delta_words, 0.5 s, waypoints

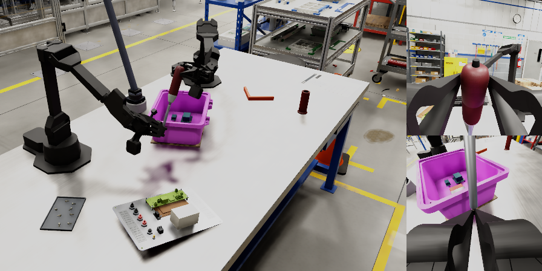R -135 729 1251, 45 56 70, 82 4 -56, 2. L -74 538 1324, -63 -18 -76, -77 -1 64, 35. Camera 852, 2 52 86, 100 -3 0

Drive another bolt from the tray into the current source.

R right 1 up 3 close 2 L right 1 up 3 close 10
